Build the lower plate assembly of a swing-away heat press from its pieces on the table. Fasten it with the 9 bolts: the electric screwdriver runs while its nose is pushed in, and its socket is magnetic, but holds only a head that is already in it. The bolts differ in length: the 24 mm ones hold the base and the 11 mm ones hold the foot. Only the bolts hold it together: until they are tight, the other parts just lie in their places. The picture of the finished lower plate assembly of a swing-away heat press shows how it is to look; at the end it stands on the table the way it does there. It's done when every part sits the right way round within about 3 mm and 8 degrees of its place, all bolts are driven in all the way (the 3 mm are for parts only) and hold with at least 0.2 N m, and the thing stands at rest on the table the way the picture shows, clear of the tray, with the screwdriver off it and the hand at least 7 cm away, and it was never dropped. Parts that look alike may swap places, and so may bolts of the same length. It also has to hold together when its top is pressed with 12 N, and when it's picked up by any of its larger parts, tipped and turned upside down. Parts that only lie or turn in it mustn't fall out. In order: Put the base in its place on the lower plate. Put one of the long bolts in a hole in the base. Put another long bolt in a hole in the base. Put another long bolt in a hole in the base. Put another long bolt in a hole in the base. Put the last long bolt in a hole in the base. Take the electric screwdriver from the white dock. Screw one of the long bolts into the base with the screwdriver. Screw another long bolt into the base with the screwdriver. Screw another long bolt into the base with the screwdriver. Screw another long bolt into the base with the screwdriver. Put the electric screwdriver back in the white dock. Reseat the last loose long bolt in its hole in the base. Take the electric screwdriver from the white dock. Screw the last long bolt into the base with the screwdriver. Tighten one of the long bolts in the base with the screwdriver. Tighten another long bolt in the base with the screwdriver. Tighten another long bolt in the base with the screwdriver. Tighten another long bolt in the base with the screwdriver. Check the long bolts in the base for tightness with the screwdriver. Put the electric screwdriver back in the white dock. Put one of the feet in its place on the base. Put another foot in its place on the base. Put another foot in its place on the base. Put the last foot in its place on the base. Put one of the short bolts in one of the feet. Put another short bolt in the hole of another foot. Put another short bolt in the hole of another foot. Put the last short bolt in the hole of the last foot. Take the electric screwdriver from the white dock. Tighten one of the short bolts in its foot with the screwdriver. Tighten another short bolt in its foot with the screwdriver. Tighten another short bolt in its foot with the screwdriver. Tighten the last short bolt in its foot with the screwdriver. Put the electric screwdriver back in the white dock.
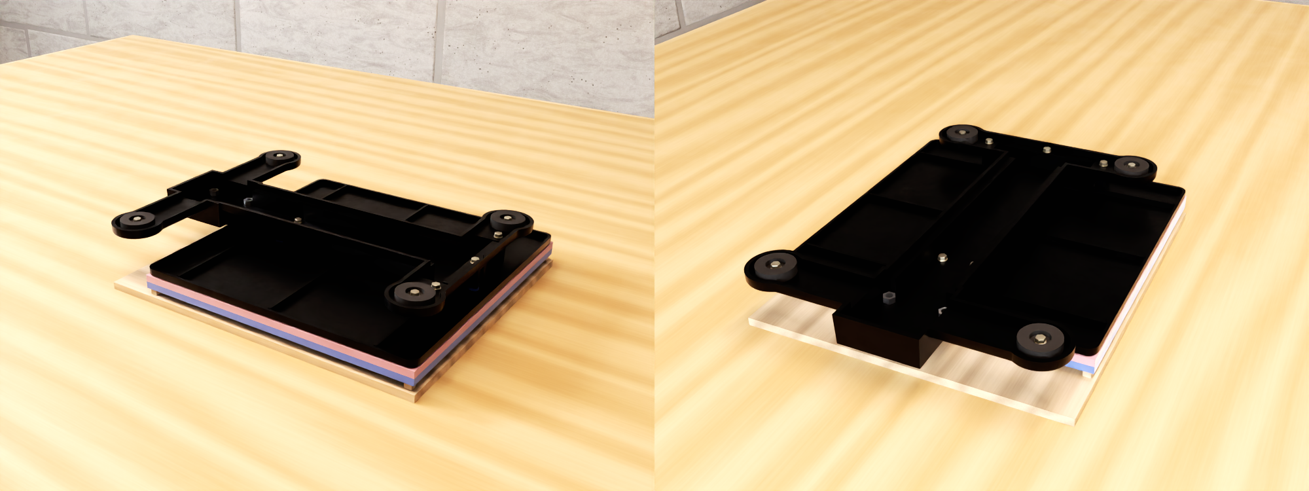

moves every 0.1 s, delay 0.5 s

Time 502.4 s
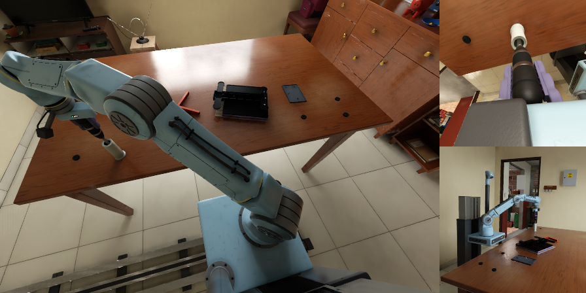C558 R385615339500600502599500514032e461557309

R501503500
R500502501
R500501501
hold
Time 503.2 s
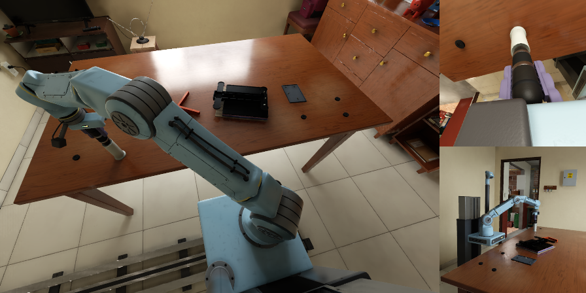C558 R385622339500600501599500514032e461559310

hold
hold
hold
hold
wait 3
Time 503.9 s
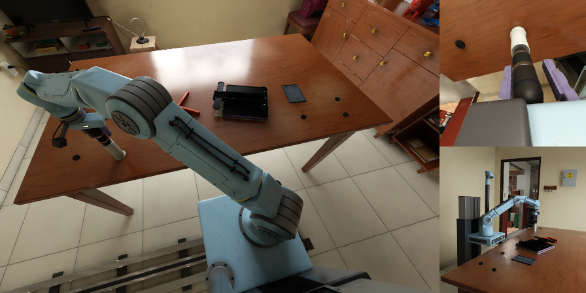C558 R386622339500600501599500514051e461559310

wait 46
R498499500
R496496500
R497487500
R499476500
R501467501
R504464502500499500500
R516469506500495500500
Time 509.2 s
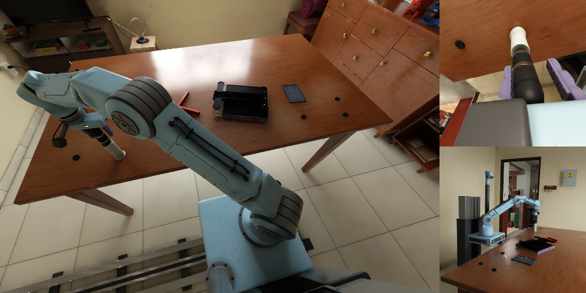C558 R385622339500600501599500514052e460560309

R529478511500490500500
R541492516500487500500
R546504518500486500460
R547509518500486500500e539472511
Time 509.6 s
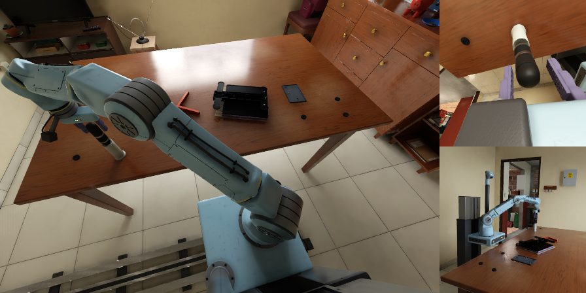C558 R385611339500600501599500514052e461558308

R547510518500486500500
R548510518500485500500
R547510517500485499500
R547511518500485499500
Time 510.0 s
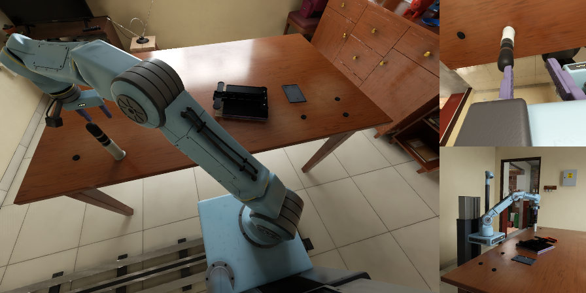C558 R398604344499600501596500529052e475544311

R547510518500486499500
R548510519500486500500
R547510518499485500500
R547511518500485499500
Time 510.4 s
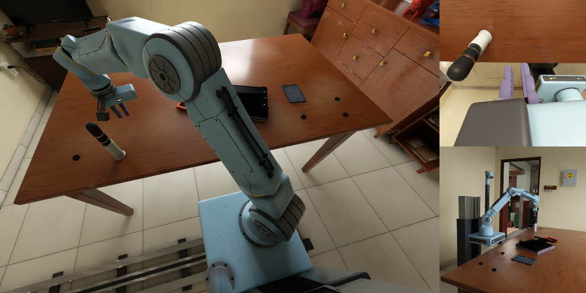C558 R421609353499600501585500552012e490535314

R548511518500486499500
R548510518500486500500
R547510519500486500500
R547510518500486500500
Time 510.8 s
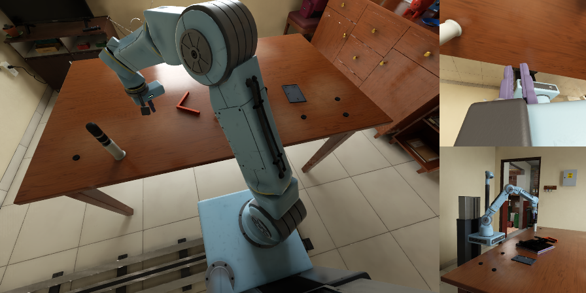C558 R442614361499600501572500569012e503530317

R547510518500486500500
R548510518501487502500
R546510518502489504500
R547510519502490505500
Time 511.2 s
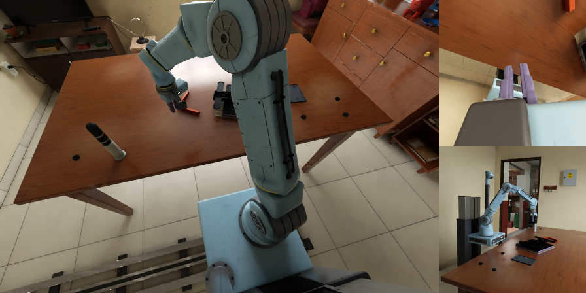C558 R462619369499600501555500583012e514527319

R546510519503491507500
R546511520503493510500
R546510519504495511500
R545510519504496512500
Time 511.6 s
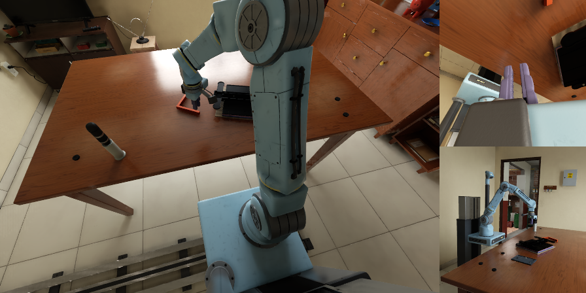C558 R483623377496600501538500592012e525526321

R545510519504496513500
R546511520503496514500
R545510519503496514500e559521510
R545510518503496514500
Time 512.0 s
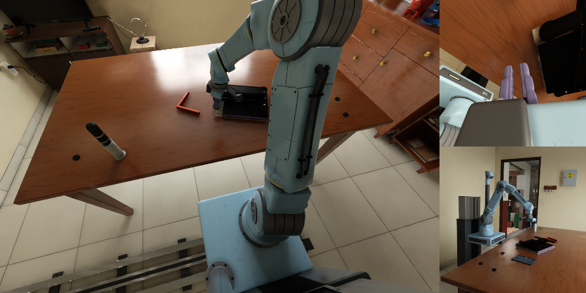C558 R500627384484599504528501596012e539527324

R545510519503496514500
R544510519502497514500
R544510518502497514500
R540512516502497512500
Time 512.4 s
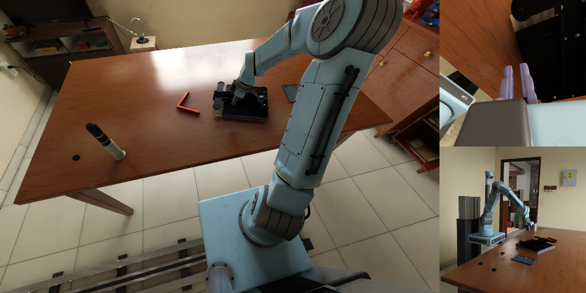C558 R520631392465593508522500598012e562534328

R533514513502497510500
R519514508501498506500
R508513503
R501508501
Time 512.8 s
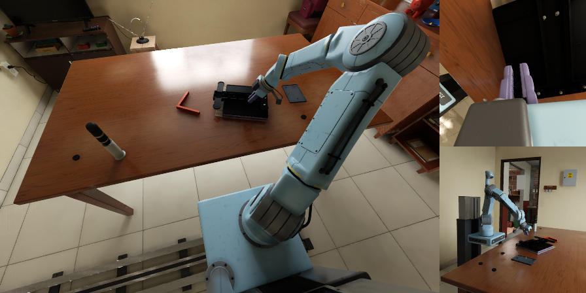C558 R539635400446584509517500599012e586548331

R500504500500500500500
hold
hold
hold
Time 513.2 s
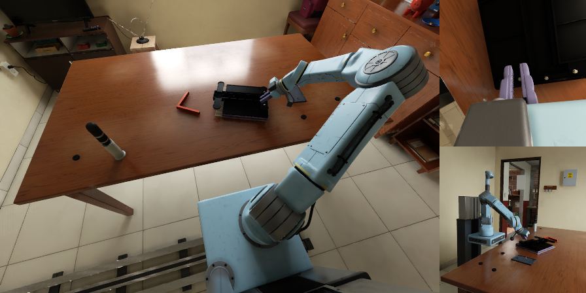C558 R551641405436576508513500599012e596559333

hold
hold
hold
hold
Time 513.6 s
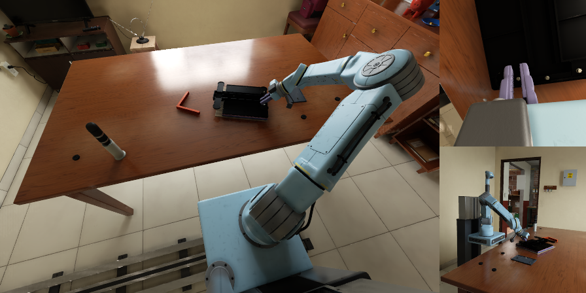C558 R551643405436576508513500599012e596559333

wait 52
R501499500499500498500
R502498500499500493500
R502500500498500487500
R503503500497500481500
R505504500496500478500
R506504499496499477500
R506504499497499477500
R506503500497500476500
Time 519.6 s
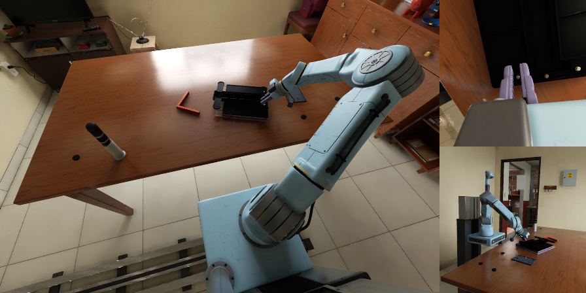C558 R552643405447585506513501599012e591555334

R505501500497500479500
R504501500497500483500
R503501500498500489500
R501501500
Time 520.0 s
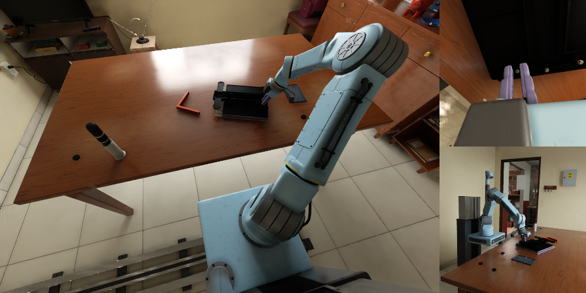C558 R554645405474596502513502599012e574547338

R501501500500500498500
hold
hold
hold
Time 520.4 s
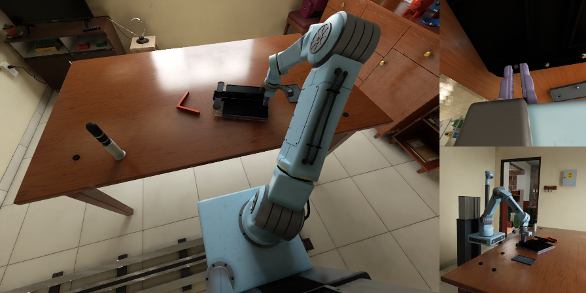C558 R556645404498600498514503599012e561544341

hold
hold
hold
hold
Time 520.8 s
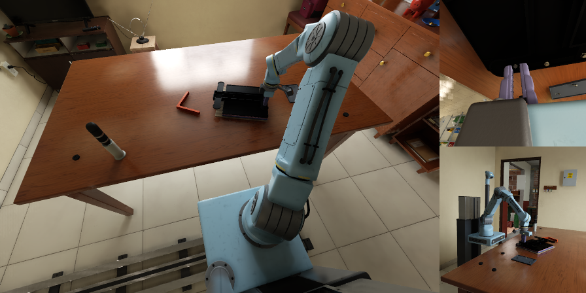C558 R556645405500600498514502599012e560544341

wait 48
R500503500
R500506500e500506500
R500506500
hold
hold
hold
hold
hold
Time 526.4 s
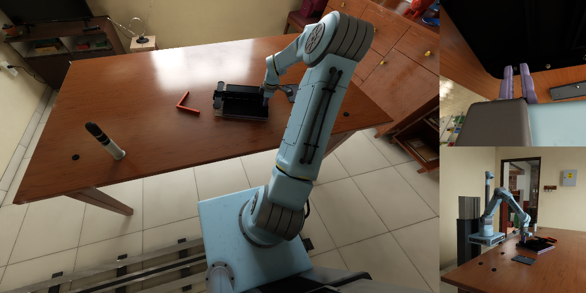C558 R556645404500600498514502599012e560544341

hold
hold
hold
hold
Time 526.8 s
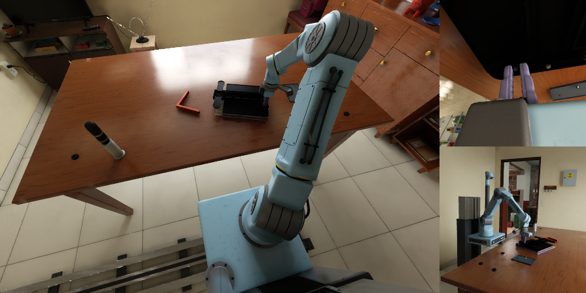C558 R556645405500600498514502599012e560544341

hold
hold
hold
hold
